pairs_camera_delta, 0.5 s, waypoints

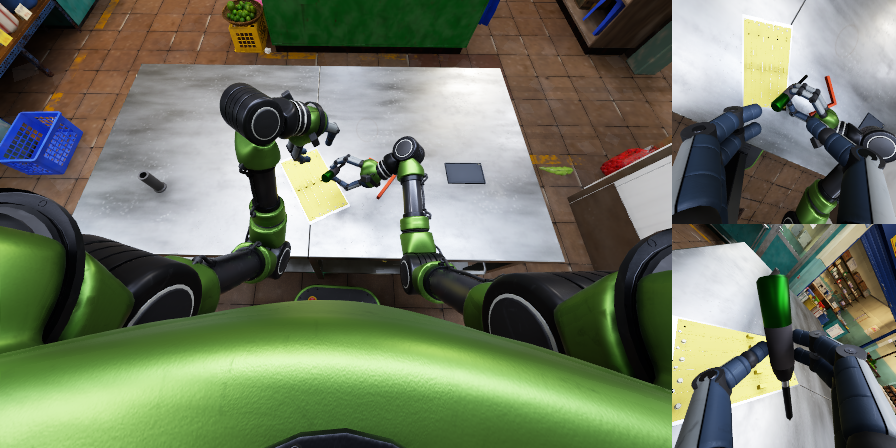R -2 -174 775, -96 -13 27, -1 -88 -48, 23, tips 0 -24 145, 12 16 146, -12 16 146. L -49 -190 587, 9 7 99, 88 -47 -5, 49, tips 0 34 146, 12 -32 146, -12 -33 147. Base. Camera 1577, 0 -36 -93

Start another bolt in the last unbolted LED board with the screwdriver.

R: position x=-63 y=+57 z=-27 rotation rx=-29.9 ry=-16.1 rz=+11.4 grip=-15 thumb thumb_x=+0 thumb_y=+20 thumb_z=-7 index index_x=+0 index_y=-18 index_z=-7 middle middle_x=+0 middle_y=-16 middle_z=-6 | L: position x=+0 y=+0 z=+0 grip=-1 thumb thumb_x=+0 thumb_y=-1 thumb_z=-1 index index_x=+0 index_y=+0 index_z=+0 middle middle_x=+0 middle_y=+0 middle_z=+0 | base forward=+0 left=+0 turn_left=+0.0
